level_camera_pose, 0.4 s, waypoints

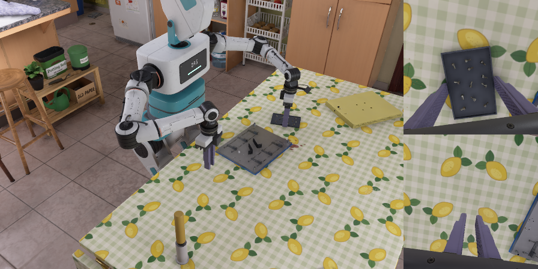R 14 1033 1151, 0 100 0, 53 0 85, 20. L 421 1139 1613, 0 100 0, -28 0 -96, 96. Base. Camera 1153, -1 61 79, 100 2 0
R504758538500600500553500585020 L605785653500600500472500404096 B500500500

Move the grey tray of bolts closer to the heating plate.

R504758538501600500554500584020 L605785653500600500472500404115
